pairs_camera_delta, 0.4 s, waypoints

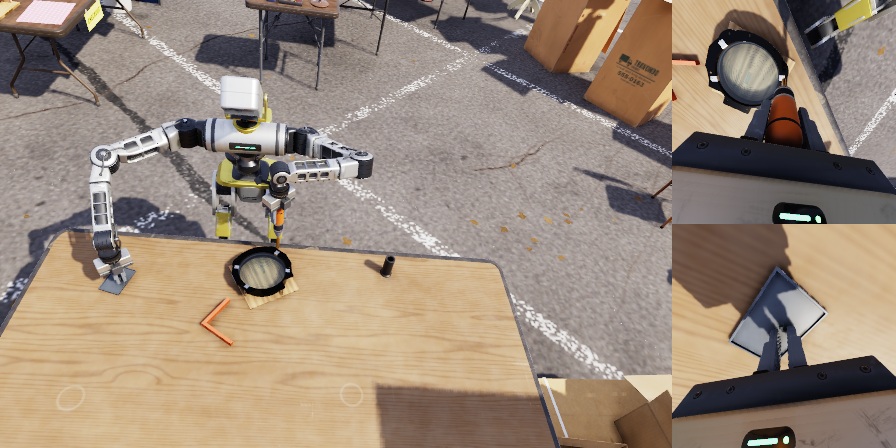R -781 200 1578, -10 69 71, 80 -37 47, 11. L -206 -25 1559, -12 67 73, 68 -49 55, 37. Base. Camera 1396, 12 -67 -73

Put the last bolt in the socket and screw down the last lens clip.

R: position x=+0 y=+1 z=+1 grip=-9 | L: position x=+0 y=+0 z=-1 rotation rx=-0.1 ry=-0.2 rz=+0.1 grip=-10 | base forward=+0 left=+0 turn_left=+0.0
